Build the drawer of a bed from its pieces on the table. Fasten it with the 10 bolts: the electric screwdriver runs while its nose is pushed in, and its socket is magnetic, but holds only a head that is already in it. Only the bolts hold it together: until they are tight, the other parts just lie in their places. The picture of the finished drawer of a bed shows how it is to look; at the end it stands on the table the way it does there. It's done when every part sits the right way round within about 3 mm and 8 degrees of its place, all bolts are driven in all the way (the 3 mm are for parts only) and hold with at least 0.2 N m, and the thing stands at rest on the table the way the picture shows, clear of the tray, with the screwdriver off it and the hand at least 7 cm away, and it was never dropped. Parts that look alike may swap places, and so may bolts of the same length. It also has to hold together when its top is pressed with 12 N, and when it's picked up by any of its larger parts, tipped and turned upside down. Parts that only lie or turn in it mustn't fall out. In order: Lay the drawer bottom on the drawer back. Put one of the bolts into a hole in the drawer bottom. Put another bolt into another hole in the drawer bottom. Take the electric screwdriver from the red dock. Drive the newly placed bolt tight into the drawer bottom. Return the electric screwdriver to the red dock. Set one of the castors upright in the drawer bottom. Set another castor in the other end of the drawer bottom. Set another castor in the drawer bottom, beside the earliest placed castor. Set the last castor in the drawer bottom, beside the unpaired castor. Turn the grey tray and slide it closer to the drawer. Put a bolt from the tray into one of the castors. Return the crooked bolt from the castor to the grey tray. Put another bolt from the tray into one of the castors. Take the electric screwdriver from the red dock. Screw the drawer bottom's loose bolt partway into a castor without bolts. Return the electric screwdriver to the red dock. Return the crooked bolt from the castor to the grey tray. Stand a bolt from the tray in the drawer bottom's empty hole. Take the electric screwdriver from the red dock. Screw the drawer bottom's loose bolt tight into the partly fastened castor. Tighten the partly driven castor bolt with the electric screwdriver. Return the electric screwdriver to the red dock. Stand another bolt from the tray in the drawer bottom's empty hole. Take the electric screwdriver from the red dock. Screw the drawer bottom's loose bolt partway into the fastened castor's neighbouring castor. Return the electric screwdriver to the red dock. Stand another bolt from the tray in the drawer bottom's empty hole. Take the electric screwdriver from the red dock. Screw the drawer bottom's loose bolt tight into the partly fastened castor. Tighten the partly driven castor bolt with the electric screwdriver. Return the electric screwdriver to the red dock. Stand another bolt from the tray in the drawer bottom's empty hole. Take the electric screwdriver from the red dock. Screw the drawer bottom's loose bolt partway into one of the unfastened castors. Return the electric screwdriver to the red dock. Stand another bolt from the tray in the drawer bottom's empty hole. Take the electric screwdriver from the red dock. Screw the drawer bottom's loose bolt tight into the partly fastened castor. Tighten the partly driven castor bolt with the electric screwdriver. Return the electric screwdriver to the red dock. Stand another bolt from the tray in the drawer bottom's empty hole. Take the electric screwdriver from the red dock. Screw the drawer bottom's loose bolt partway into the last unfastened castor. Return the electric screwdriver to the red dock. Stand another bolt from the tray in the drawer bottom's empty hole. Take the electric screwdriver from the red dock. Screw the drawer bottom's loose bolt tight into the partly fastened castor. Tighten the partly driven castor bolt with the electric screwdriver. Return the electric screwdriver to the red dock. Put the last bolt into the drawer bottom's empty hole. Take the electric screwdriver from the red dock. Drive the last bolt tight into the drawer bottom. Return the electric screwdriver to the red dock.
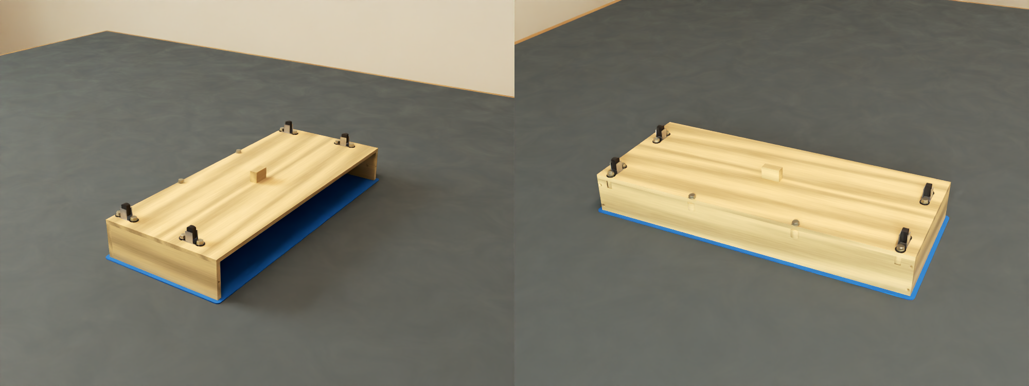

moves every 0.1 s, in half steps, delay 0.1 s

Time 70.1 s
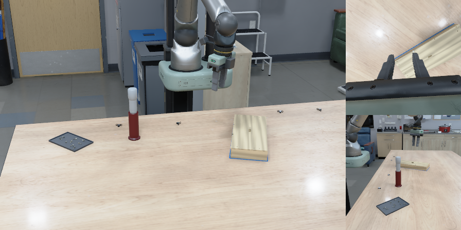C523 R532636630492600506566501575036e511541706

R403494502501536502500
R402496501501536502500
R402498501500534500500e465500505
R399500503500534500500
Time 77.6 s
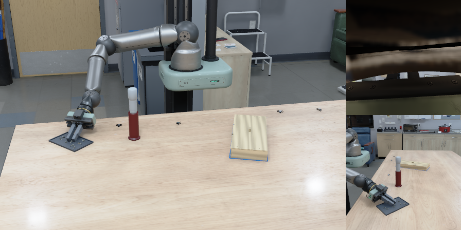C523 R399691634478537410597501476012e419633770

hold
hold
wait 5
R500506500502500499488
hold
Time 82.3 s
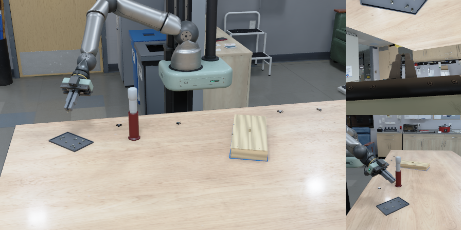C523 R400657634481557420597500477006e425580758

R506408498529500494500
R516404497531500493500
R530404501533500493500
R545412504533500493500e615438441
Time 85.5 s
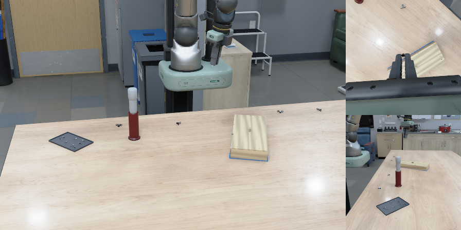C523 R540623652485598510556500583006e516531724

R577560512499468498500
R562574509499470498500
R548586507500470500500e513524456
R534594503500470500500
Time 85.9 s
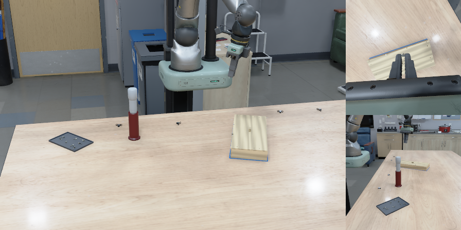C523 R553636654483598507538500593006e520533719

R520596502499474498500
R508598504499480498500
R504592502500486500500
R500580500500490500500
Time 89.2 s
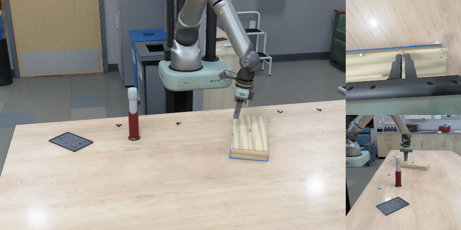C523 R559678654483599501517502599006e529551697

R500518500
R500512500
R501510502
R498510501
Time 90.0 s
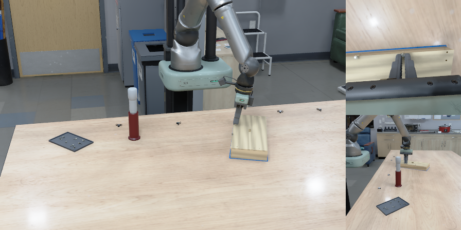C523 R559682654484599501516502599006e530553695

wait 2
R498502501
R500504500
R500506500
R500506500
hold
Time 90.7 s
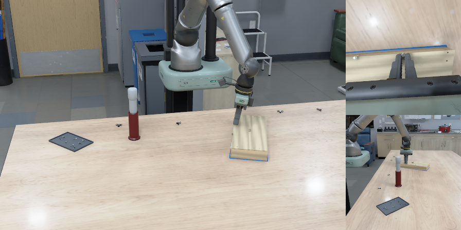C523 R559683654484599501516502599006e530553695

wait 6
R500502500
hold
R500500500500500500515
R500500500500500500505
hold
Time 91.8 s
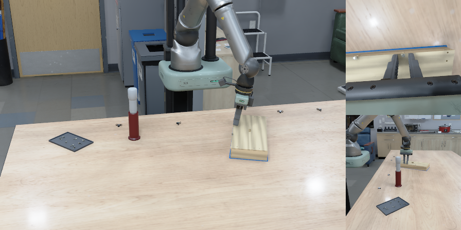C523 R559683654484599501516502599011e530553695

hold
hold
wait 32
R498496501
R494478499
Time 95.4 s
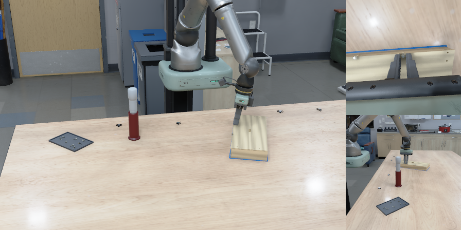C523 R559683654484599501516502599011e530553695

R486458499500500500540e474474519
R462446498499502498540
R438446500500504497540
R421450498500506497513
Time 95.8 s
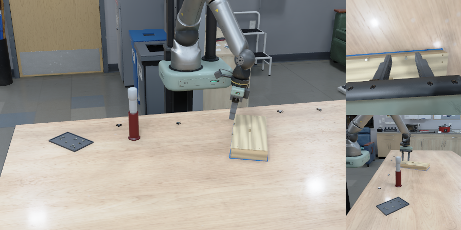C523 R551672654485599500518502598056e522546701

R411454496499506496500
R407456494501506494500
R405460495501506494500e441476536
R408462493500506497500
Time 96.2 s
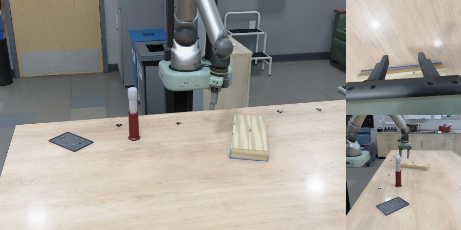C523 R530662653489599501523502597060e510539709

R408462493500506497500
R408460493499506496500
R406460492499506496500e456486534
R407462491501506494500
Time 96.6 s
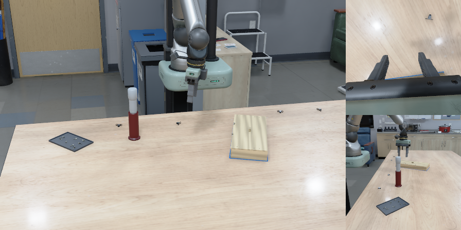C523 R510653651492600500527502596060e500535717

R406466492501508494500
R404466494499508496500
R404464496500506497500
R404460494499506496500
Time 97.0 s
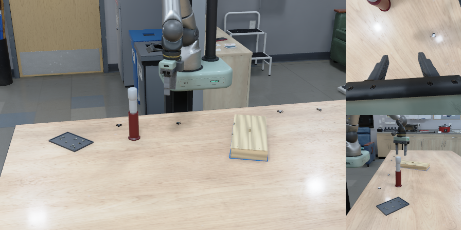C523 R489646649496600501532500595060e493534722

R408460493499506496500
R411462493499506496500e466504512
R413468492500506497500
R421476495499504498500
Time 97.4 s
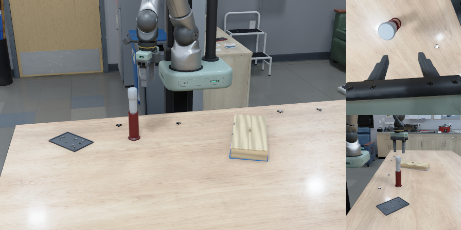C523 R471638648499600500536500593060e488534725

R437488495499502498500
R455502496
R473512496
R489510499
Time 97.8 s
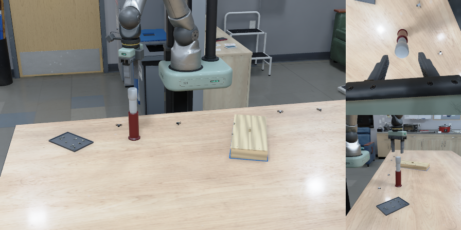C523 R458637646500600500537500593060e481537724

hold
hold
hold
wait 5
R500502500500500500496
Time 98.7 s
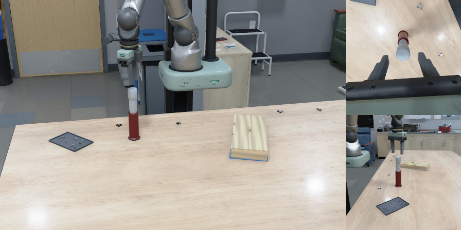C523 R458637646500600500537500593060e481537724

R502516499
R502536499
R504558499e482518481
R506572501
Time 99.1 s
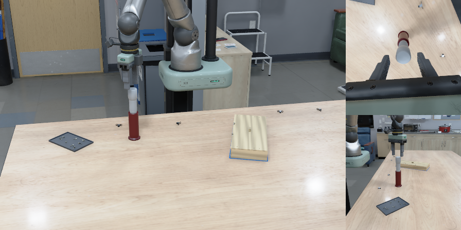C523 R458645646500600500537500593056e479539721

R503570500
R502564499
R500550497
R499534498
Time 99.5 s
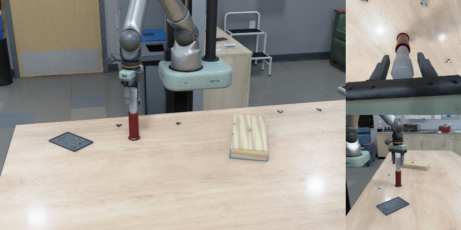C523 R459659646500600500537500593056e476544715

R500518500
hold
hold
R500500500500500500460
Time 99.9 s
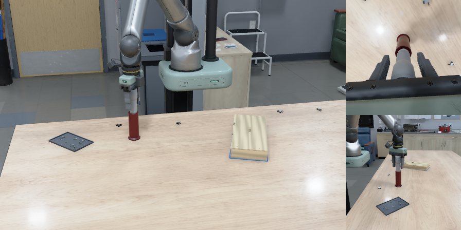C523 R459661646500600500537500593056e476545714

R500500500500500500460
R500500500500500500462
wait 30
R500492500
R500472500
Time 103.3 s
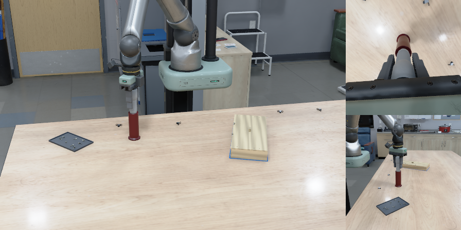C523 R459661646500600500537500593035e476545714

R502444499e509480524
R500422500
R498410501
R501400502
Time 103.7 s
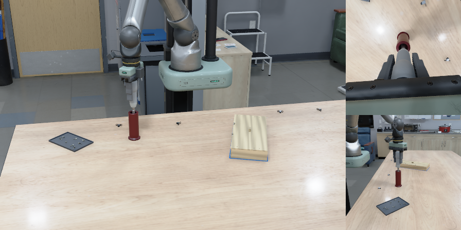C523 R459648646500600500537500593035e479539721

R513404503500498500500
R537422501500492500500
R557448500500482500500
R565476501500472500500e520486515
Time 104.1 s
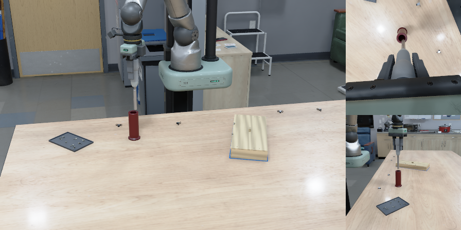C523 R464629646500600500533501594035e487533727

R565496503500468500500
R562506506502466499500
R563506505500464500500
R561508504500464500500
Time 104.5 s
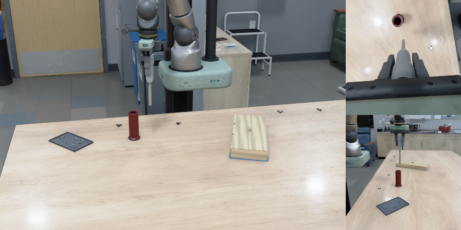C523 R478629647500600500509500600035e490531729

R561508504500464500500
R559508503500464500500
R561508502500464500500
R561510502500464500500e503502495
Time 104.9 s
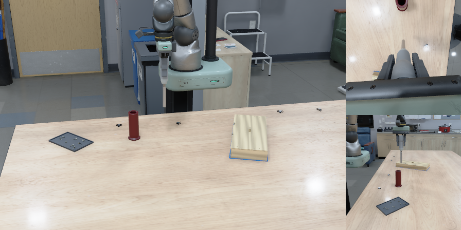C523 R492631648499600500481500598035e493530729

R561510502502466499500
R558510501502466499500
R561510502500464500500
R559510503499464498500
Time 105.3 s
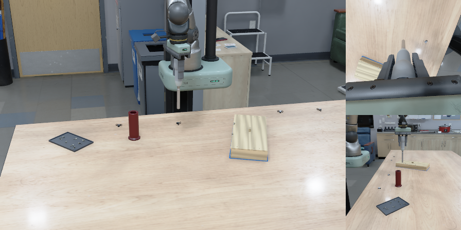C523 R504633649500600500458500591035e494531727

R561510504499464498500
R562510503500466500500
R563508505500466500500
R561508504500464500500
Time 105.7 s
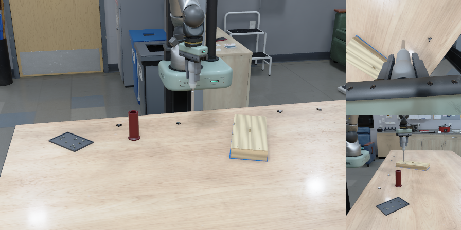C523 R517635649500600500435500576035e496531725

R559508503500464500500e502510480
R561508502500464500500
R561508502500466500500
R564508502499464498500
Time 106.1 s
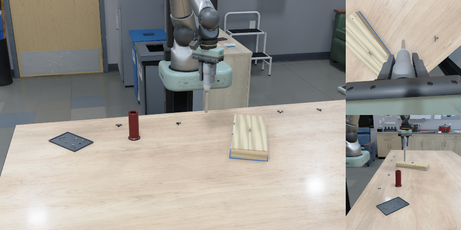C523 R532638650500600500415500552035e498534720

R561512502499464498500
R561514502500466500500
R562516503500470500500
R559518503500474500500
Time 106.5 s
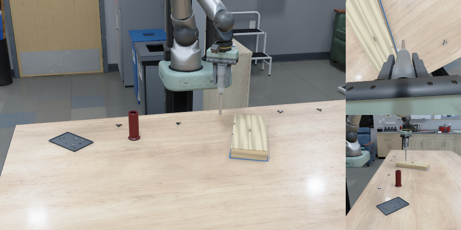C523 R546641651500600499404500528035e501537714

R552520504500482500500e510518468
R535524502500492500500
R518520500
R507510502
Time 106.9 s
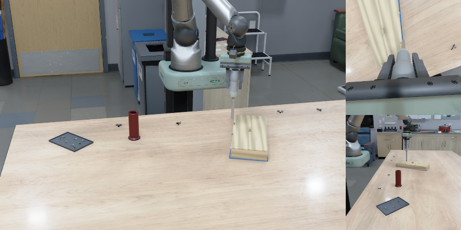C523 R556646651500600499402500517035e504540708

hold
hold
hold
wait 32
R502502506
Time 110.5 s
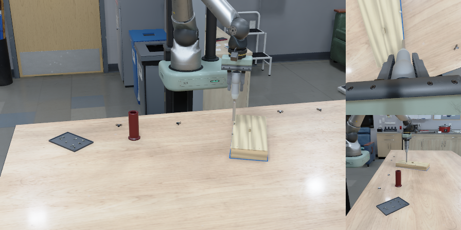C523 R556647652500600499402500518035e504540708

R506506513
R507508515
R505508512
R502508506
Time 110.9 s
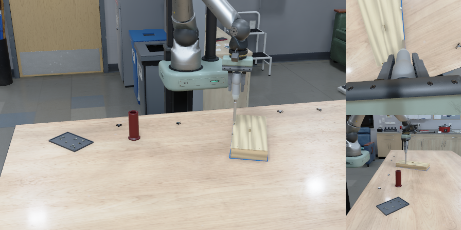C523 R557649654500600499402500517035e505540708

R501506502
R500504500
R500504500
R500506500
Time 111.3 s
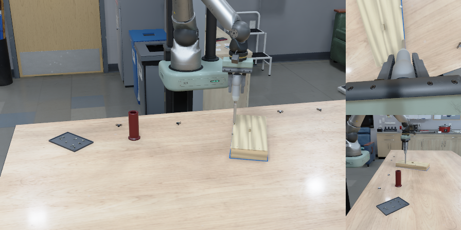C523 R558650654500600499402500517035e505540708

R500506500
R500508500
R498508501
R497508500
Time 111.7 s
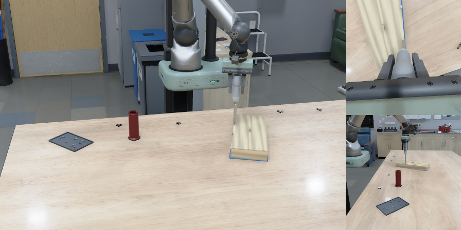C523 R558651654500600499402500517035e505540707

R497510500
hold
R499506498
R500506500
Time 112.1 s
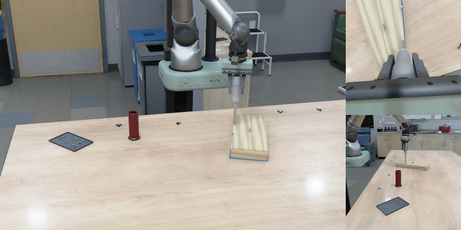C523 R557651654501600500402501517035e505541707

R502508499
hold
R500508500
R498508501
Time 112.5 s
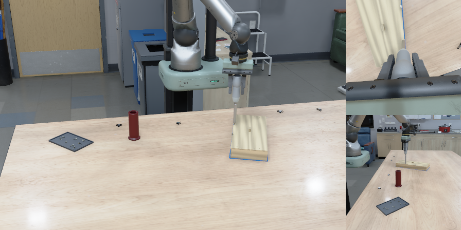C523 R558651654500600500402500518035e505541707

R498510501
hold
R497510500
hold
R500510500
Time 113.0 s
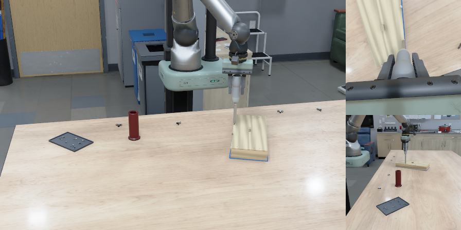C523 R557651654501600499402501517035e505541707

hold
hold
hold
hold
hold
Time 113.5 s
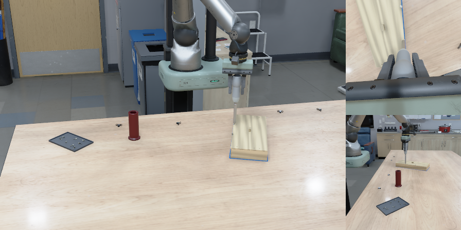C523 R558651654500600500402500518035e505541707

hold
R498512501
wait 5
R500514500
hold
hold
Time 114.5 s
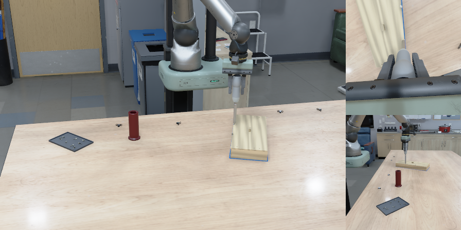C523 R558651654500600499402500518035e505541707

hold
R500516500
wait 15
R499512498
R499508498
R500506500
hold
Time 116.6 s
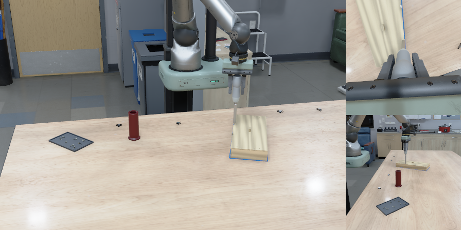C523 R558651654500600500402500518035e505541707

hold
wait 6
R499506498
hold
R499508498
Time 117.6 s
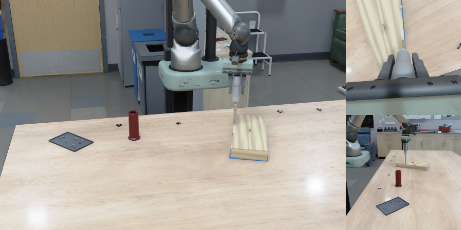C523 R558651654500600500402500517035e505541707

hold
R500508497
hold
R502508499
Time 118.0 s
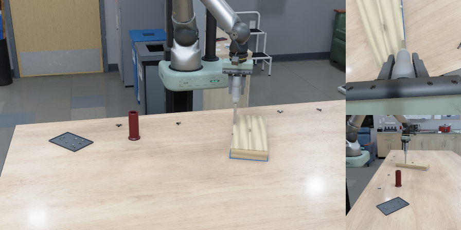C523 R558651654500600500402500518035e505541707

R503508500
R503508503
R500508503
R497508503
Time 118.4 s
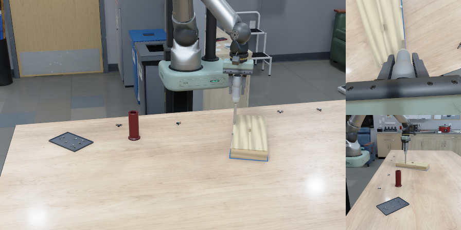C523 R558651654500600499402500518035e506541707

R497508500
R496510498
R499510498
hold
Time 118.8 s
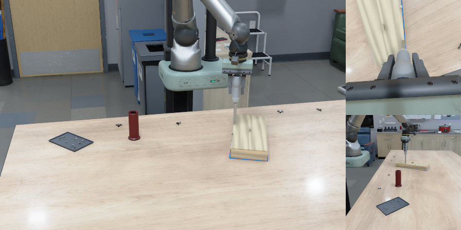C523 R558651654501600500402501518035e505541707

hold
hold
R500512500
hold
hold
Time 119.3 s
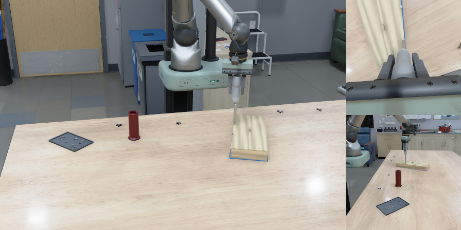C523 R558652654500600500402500518035e505541707

hold
hold
hold
hold
